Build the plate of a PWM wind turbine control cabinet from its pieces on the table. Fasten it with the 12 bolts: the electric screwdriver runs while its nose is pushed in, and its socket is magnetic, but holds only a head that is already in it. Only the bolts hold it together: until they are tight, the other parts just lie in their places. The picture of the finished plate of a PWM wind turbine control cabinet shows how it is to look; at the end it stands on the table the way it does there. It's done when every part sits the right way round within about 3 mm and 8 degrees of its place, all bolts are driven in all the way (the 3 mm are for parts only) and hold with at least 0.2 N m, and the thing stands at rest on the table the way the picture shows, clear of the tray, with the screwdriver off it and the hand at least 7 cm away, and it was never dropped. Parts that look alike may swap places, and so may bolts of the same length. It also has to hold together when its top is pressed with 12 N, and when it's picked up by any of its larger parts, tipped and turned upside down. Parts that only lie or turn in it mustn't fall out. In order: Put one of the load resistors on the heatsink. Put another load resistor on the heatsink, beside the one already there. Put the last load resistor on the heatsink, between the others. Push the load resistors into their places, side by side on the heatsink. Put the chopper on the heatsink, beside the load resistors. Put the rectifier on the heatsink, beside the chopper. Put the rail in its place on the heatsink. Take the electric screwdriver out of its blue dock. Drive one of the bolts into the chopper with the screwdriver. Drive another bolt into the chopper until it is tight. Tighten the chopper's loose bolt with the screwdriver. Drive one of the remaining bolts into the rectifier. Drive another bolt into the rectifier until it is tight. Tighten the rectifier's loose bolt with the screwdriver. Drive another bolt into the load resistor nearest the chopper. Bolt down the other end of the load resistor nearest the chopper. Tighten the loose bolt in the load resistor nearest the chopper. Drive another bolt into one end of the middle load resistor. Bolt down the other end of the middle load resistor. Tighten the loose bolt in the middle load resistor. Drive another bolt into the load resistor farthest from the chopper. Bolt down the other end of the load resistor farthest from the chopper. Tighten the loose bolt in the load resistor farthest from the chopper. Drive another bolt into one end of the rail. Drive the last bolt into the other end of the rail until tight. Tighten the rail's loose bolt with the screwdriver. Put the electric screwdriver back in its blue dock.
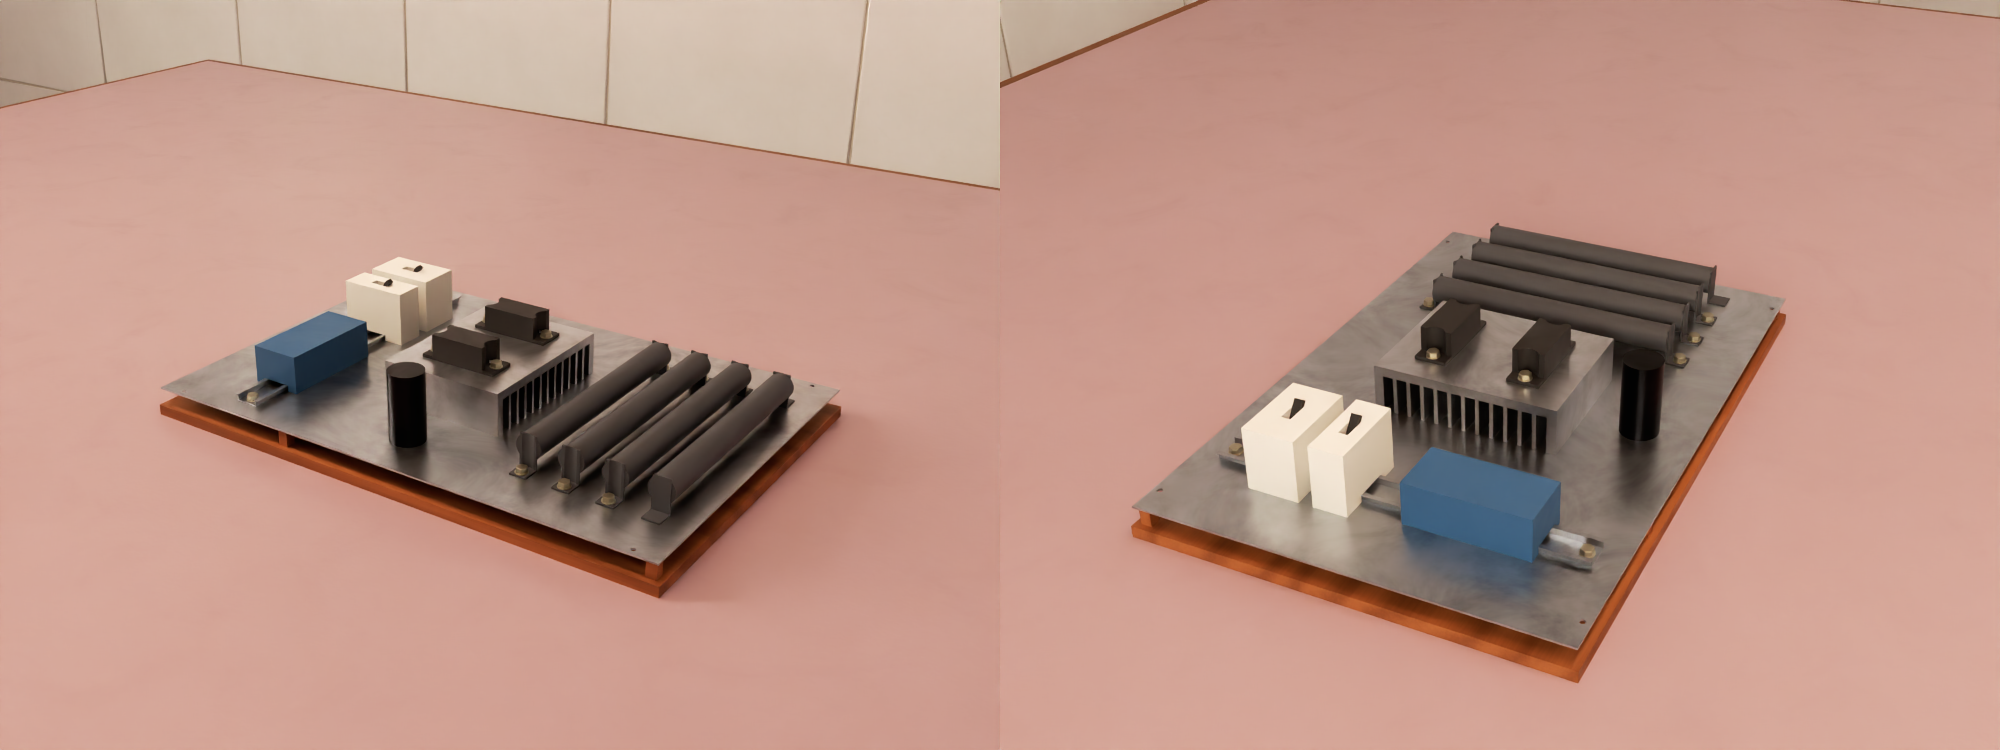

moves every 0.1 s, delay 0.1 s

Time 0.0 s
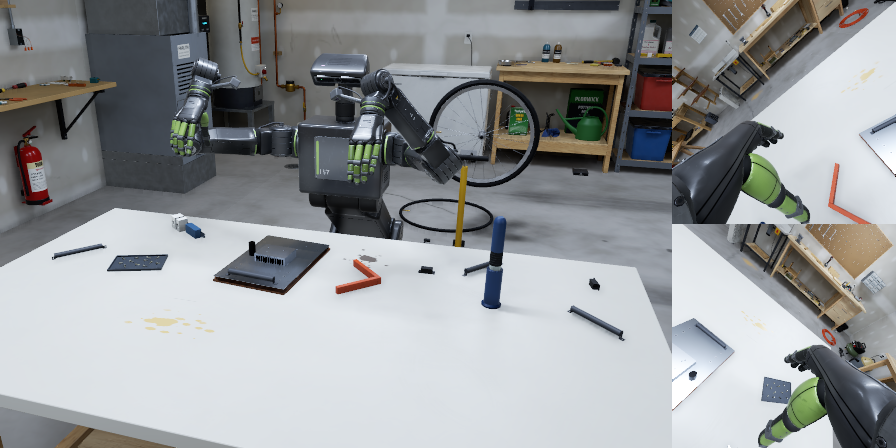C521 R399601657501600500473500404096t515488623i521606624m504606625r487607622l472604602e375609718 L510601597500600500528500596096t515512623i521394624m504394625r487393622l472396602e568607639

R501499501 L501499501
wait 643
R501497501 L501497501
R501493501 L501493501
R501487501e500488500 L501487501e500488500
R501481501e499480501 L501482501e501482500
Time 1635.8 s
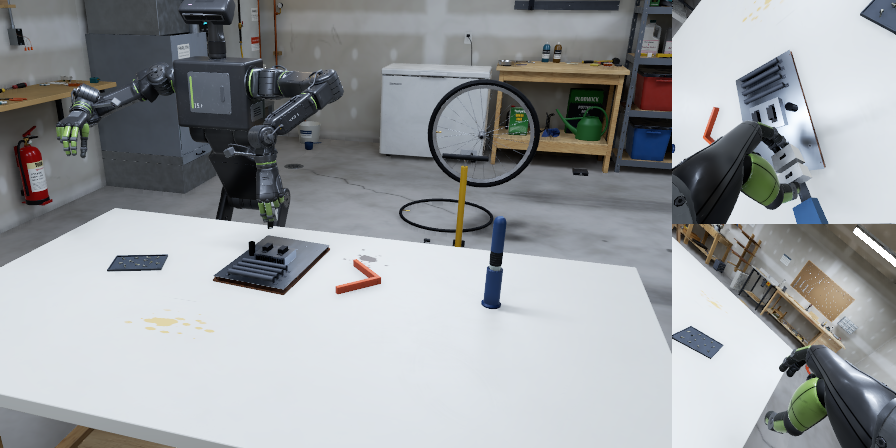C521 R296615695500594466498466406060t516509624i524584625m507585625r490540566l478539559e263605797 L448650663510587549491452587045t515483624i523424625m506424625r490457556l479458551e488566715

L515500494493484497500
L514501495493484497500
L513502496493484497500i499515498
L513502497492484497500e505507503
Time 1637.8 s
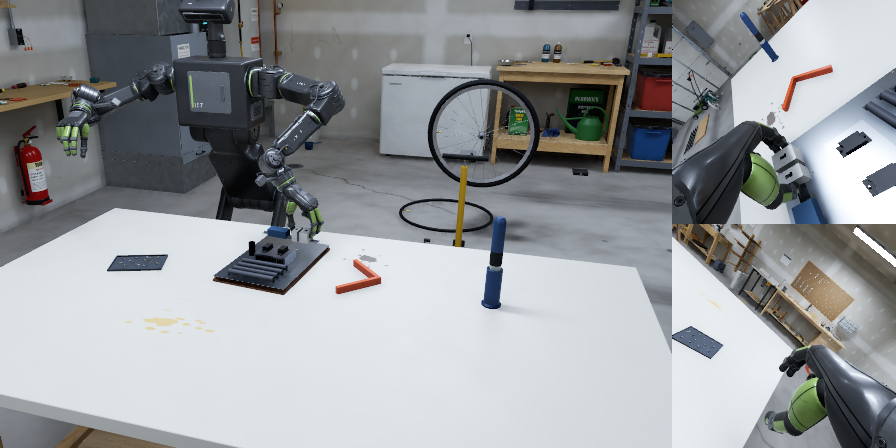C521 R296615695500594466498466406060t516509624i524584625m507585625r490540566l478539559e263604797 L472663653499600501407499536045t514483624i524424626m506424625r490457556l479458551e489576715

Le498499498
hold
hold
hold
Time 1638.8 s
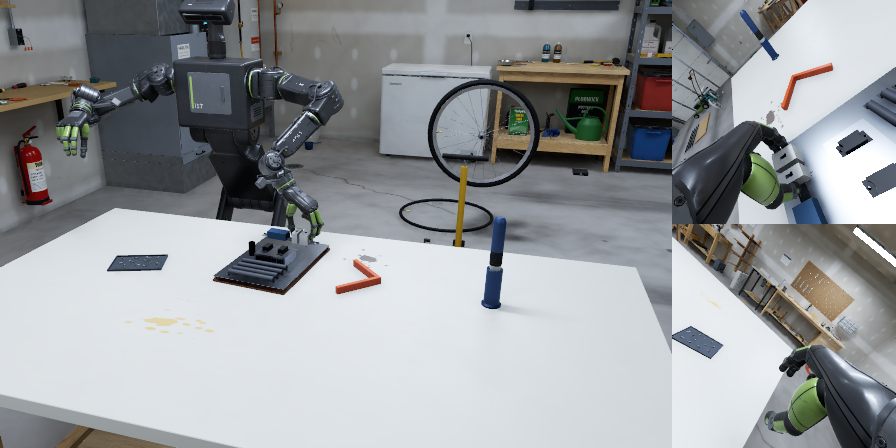C521 R296615695500594466498466406060t516509624i524584625m507585625r490540566l478539559e263605797 L472664653499600501407499536045t515483624i524424626m506424625r490457556l479458551e488575714

Li498515497
Lt502470492
hold
hold
hold
hold
Li499515497
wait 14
Lt502471492
hold
hold
hold
hold
L500501501498500500500
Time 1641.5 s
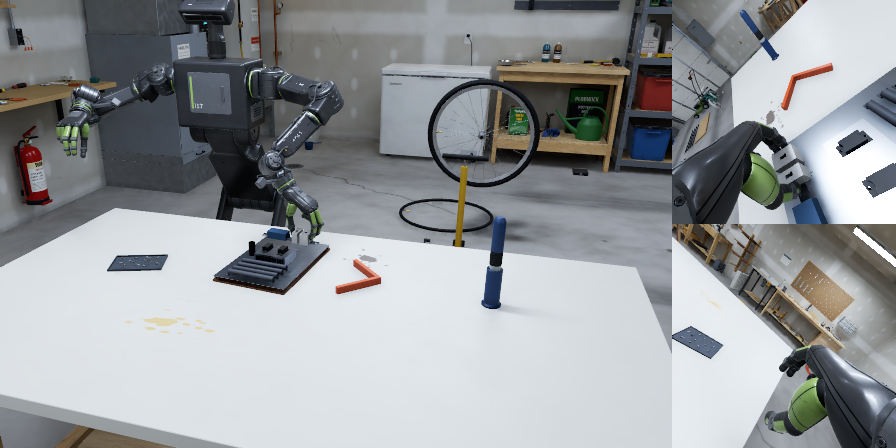C521 R296615695500594466498466406060t516509624i524584625m507585625r490540566l478539559e263605797 L472664653499600501407499536045t515483624i523424626m506424625r490457556l479458551e488575714

L500506502496499501500
L500508502
L500507501
L500504500499500500500
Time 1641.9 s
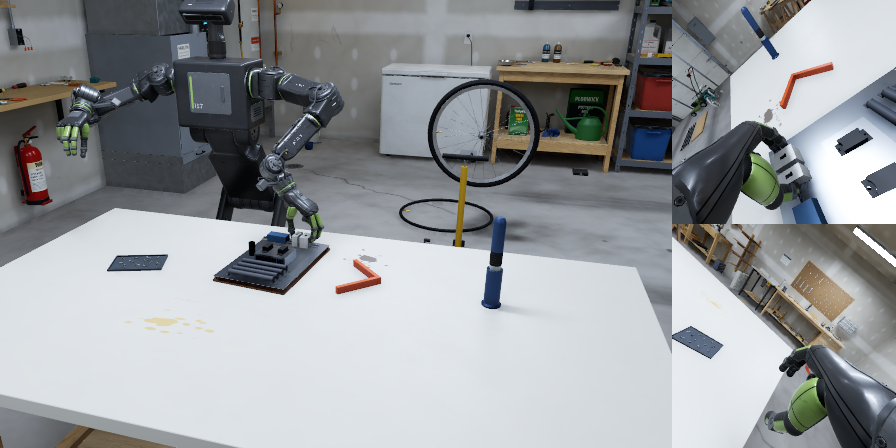C521 R296615695500594466498466406060t516509624i524584625m507585625r490540566l478539559e263605797 L472667653499600498406499535045t515483624i523424626m506424625r490457556l479458551e488577715

L500503500
L500502501t502470492
L500502501
L500501500
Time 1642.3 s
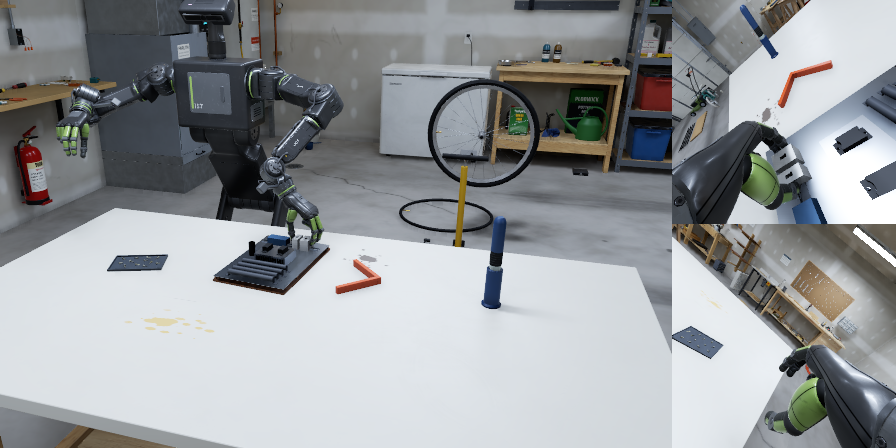C521 R296615695500594466498466406060t516509624i524584625m507585625r490540566l478539559e263605797 L472669652499600497406500535045t514483624i523424626m506424625r490457556l479458551e488578714

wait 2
L501499500
L501499501
L501499502
hold
L500499502t503469492i499517497m500516496
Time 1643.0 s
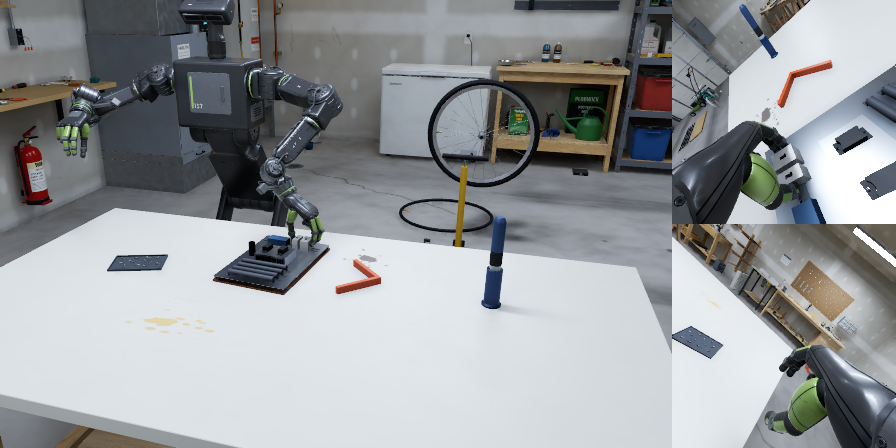C521 R296615695500594466498466406060t516509624i524584625m507585625r490540566l478539559e263605797 L472669652499600497406500535044t514483624i523424626m506424625r490457556l479458551e487578714

L499498502
L498498501
hold
L499499500
L500499501
hold
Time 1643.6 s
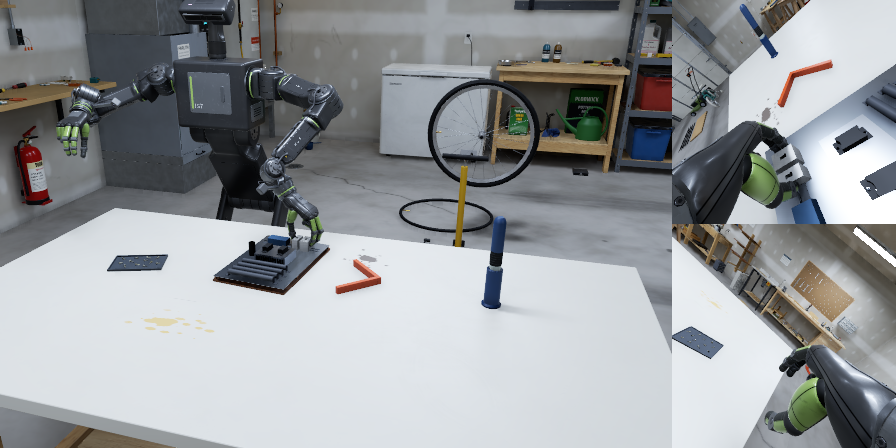C521 R296615695500594466498466406060t516509624i524584625m507585625r490540566l478539559e263605797 L472669652499600497406500535040t514481624i524426626m507425625r490457556l479458551e487578714

hold
Lt503472492
hold
hold
hold
hold
hold
Lt504472492
hold
hold
hold
hold
hold
hold
hold
hold
hold
hold
hold
Lt504472492
hold
hold
hold
hold
hold
hold
hold
hold
hold
hold
Lt504472492
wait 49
Lm498514495
hold
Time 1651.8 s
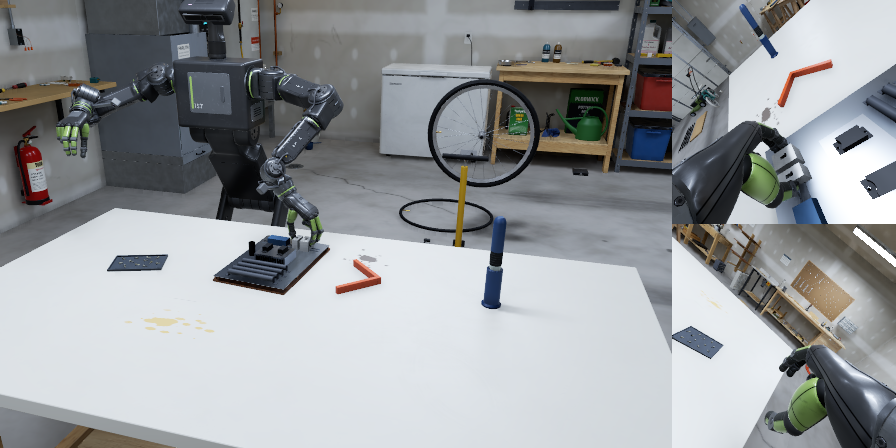C521 R296615695500594466498466406060t516509624i524584625m507585625r490540566l478539559e263605797 L472669653499600497406500535039t515480624i524426626m507426625r490457556l479458551e488578714

hold
Li499515496m500514496
Lt502481496i499510498m500509498
Lt500496500i500502500m500502500
Lt500502500i500498500m500498500
Lt500503500i500496500m500496500
Lt500506500i500493500m500493500r500501501l500500501
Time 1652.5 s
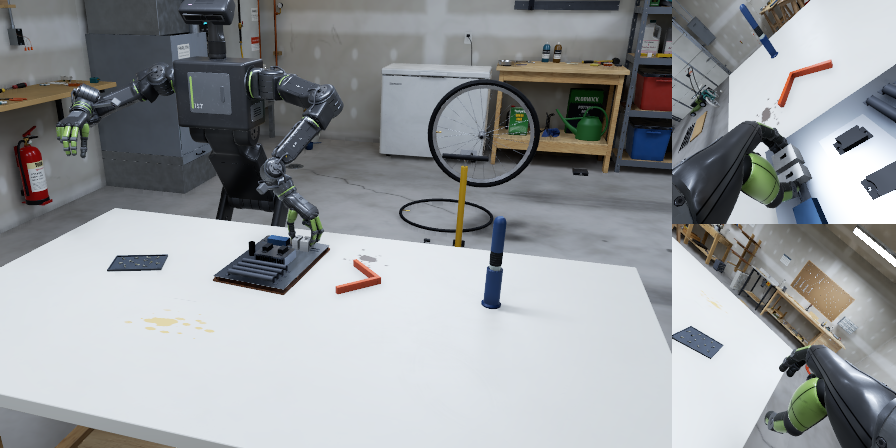C521 R296615695500594466498466406060t516509624i524584625m507585625r490540566l478539559e263605797 L472669653499600497406500535042t515482624i524425626m506425625r490457556l479458551e488578714

Lt500511500i500490500m500490500r500502505l500502504
Lt500507500i500493500m500494500r500503506l500501505
Li500497500r500502506l500501505
Lr500501505l500501504
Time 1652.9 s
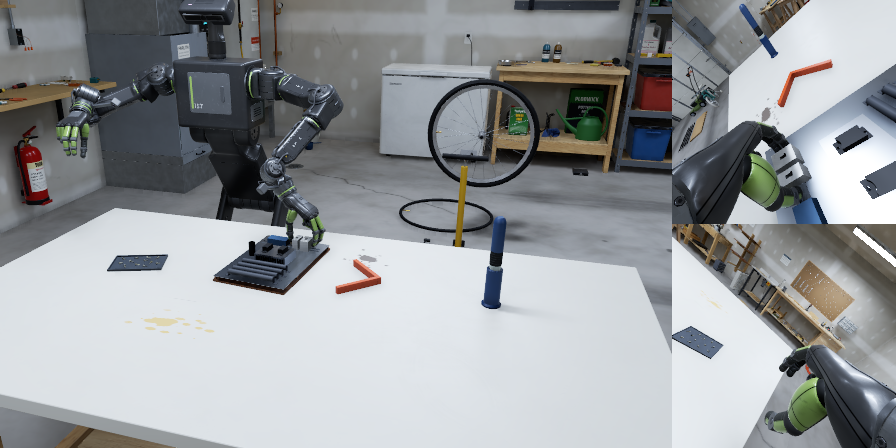C521 R296615695500594466498466406060t516509624i524584625m507585625r490540566l478539559e263605797 L472669653499600497406500535061t515491624i524416626m506416625r490459560l479460554e488578714

Ll500501504
L500498501r500500502
L500495501t500499500
L500492501
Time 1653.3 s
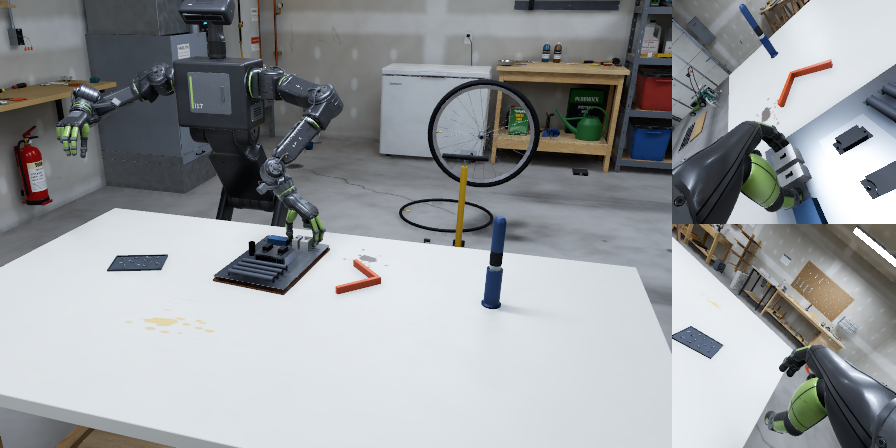C521 R296615695500594466498466406060t516509624i524584625m507585625r490540566l478539559e263605797 L472669653499600497406500535061t515491624i524415626m506416625r490460565l479461559e488578714

L500491501
L500490501
L500486501
L500482501
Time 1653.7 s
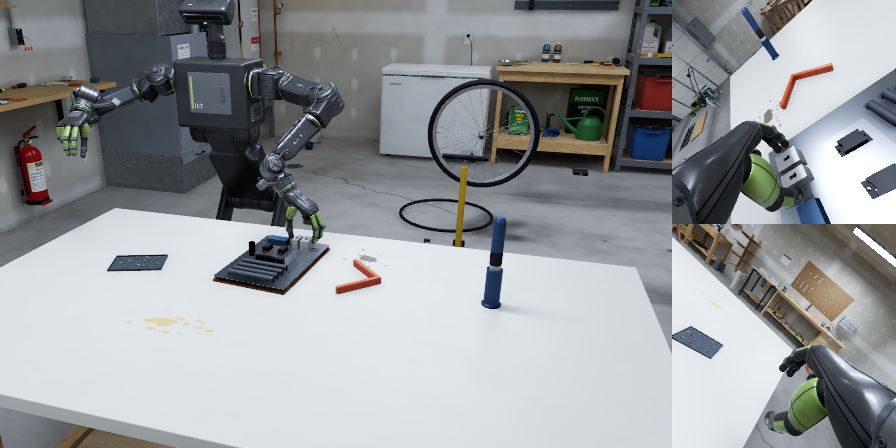C521 R296615695500594466498466406060t516509624i524584625m507585625r490540566l478539559e263605797 L472666653499600497406500535060t515491624i524415626m506416625r490460566l479461560e489577715

L500481501
L500483501
L500490501
hold
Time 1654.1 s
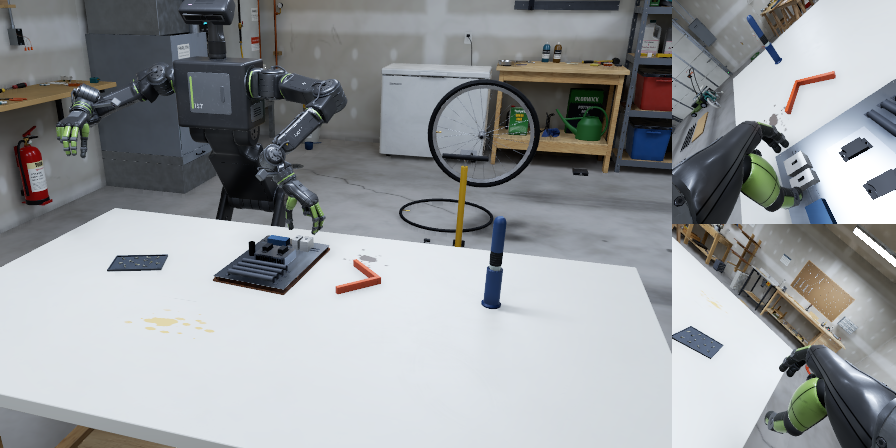C521 R296615695500594466498466406060t516509624i524584625m506585625r490540566l478539559e263605797 L472659653499600497406500535060t515491624i524415626m506416625r490460566l479461560e491574717

L500499501
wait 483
B501501501
B503505503
B506511508
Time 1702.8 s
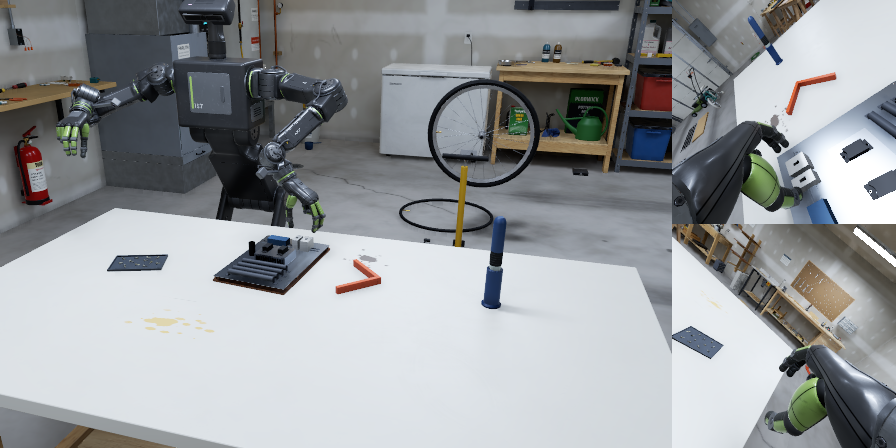C521 R296615695500594466498466406060t516509624i524584625m507585625r490540566l478539559e263605797 L472658653499600497406500535060t515491624i524415626m506416625r490460566l479461560e491574717

B509518512
B512524517
B516530521
B519535524
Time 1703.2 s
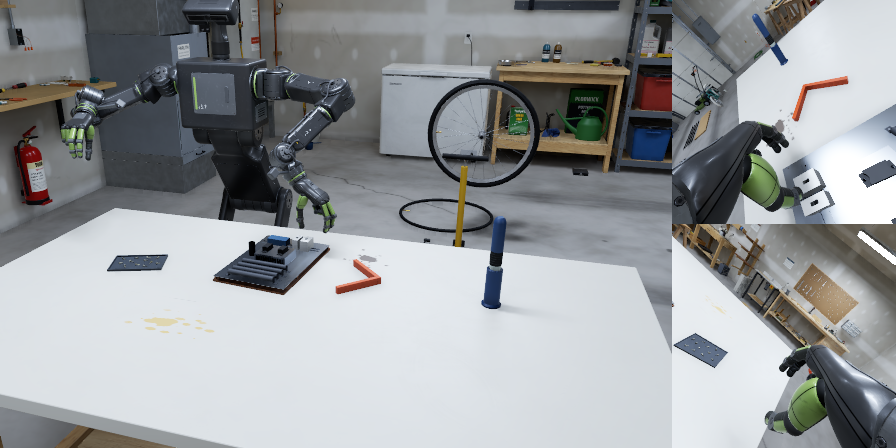C521 R305615686502594466502466406060t516509624i524584625m506585625r490540566l478539559e269605787 L483658650499600497405500532060t515491624i524415626m506416625r490460566l479461560e500574715

B521540528
B523545532
B525550535
B527553536
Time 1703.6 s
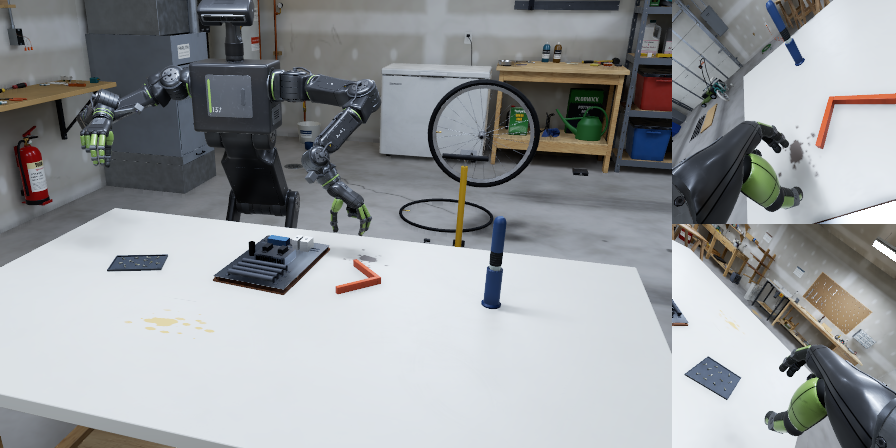C521 R330615666504594466510466407060t516509624i524584625m506585625r490540566l478539559e285605763 L510658645499600497403500523060t515491624i524415626m506416625r490460566l479461560e521574711

B529557539
B530560542
B531562543
B532563544
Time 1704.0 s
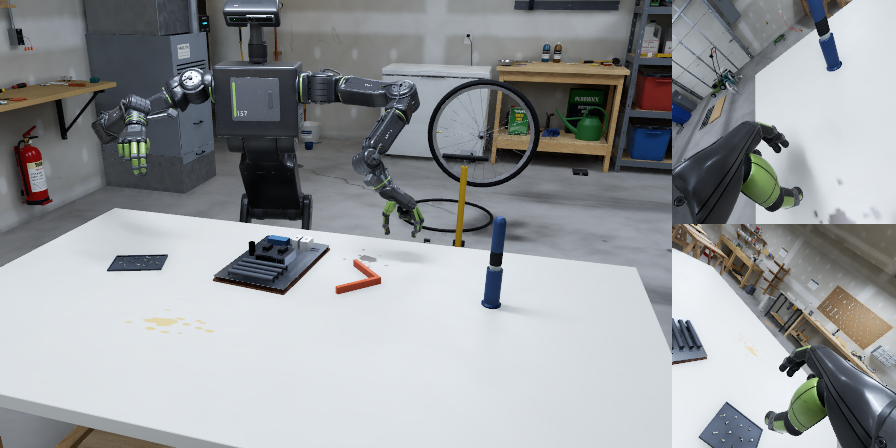C521 R367615642508594467521466408060t516509624i524584625m507585625r490540566l478539559e311605733 L548658642500600497401500512060t515491624i524415626m506416625r490460566l479461560e552574709

B532564544
B532565545
B532565545
B531563544
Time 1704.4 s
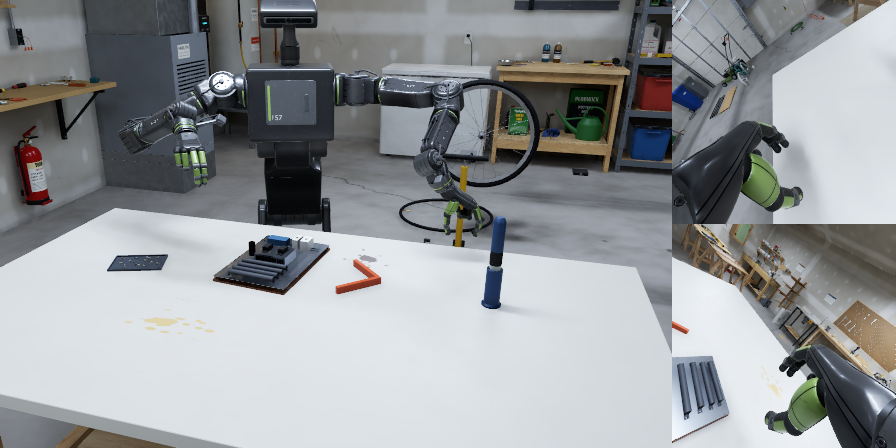C521 R412615619513594468533466412060t516509624i524584625m507585625r490540566l478539559e344605702 L592658644500600497400500498060t515491624i524415626m506416625r490460566l479461560e586574711

B531562543
B530559541
B529557539
B527553537
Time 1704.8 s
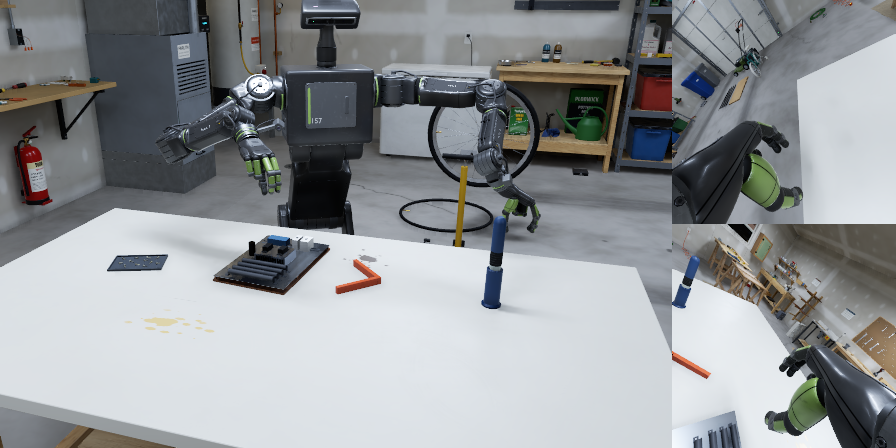C521 R459615604517594470544466417060t516509624i524584625m507585625r490540566l478539559e381605677 L634658652500600497401500485060t515491624i524415626m506416625r490460566l479461560e619574718

B525550535
B523545532
B521540528
B518535524
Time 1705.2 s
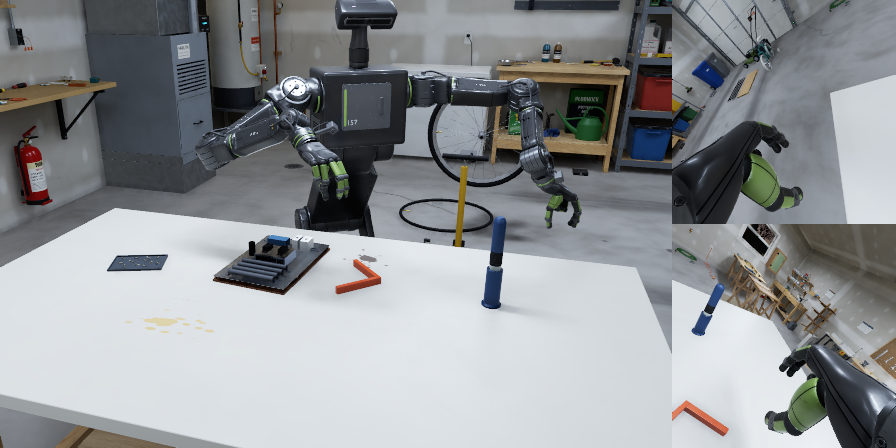C521 R499615596519594472553466422060t516509624i524584625m507585625r490540566l478539559e412605661 L667658662500600497403499475060t515491624i524415626m506416625r490460566l479461560e645574726

B515530520
B513524516
B510517512
B506511508
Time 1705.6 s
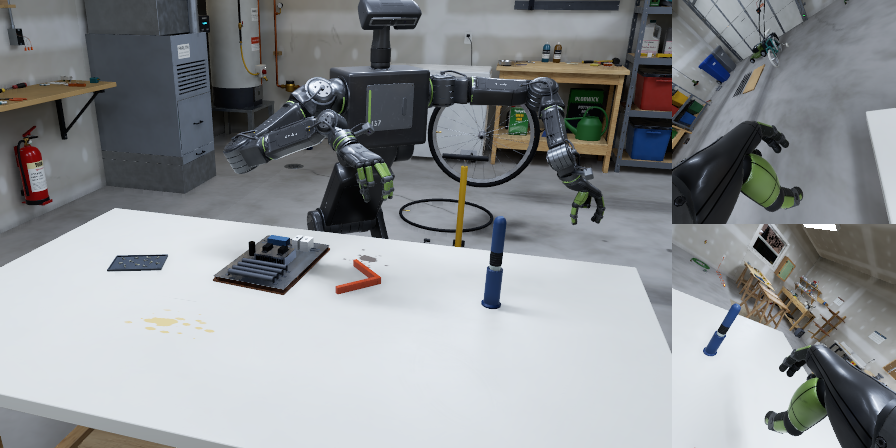C521 R523615593521594473557466426060t516509624i524584625m507585625r490540566l478539559e432605652 L687658670500600497405499469060t515491624i524415626m506416625r490460566l479461560e661574732

B502505504
hold
hold
hold
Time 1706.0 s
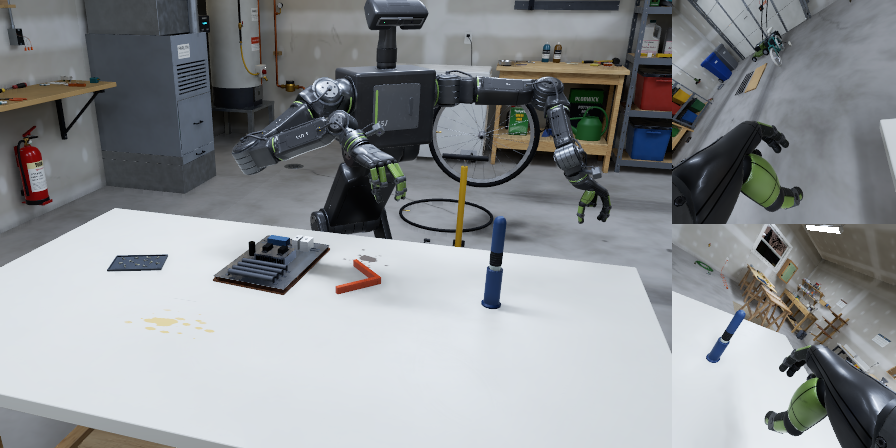C521 R528615593522594474559466427060t516509624i524584625m507585625r490540566l478539559e437605651 L691658672501600497406500467060t515491624i524415626m506416625r490460566l479461560e664574734

hold
hold
hold
hold
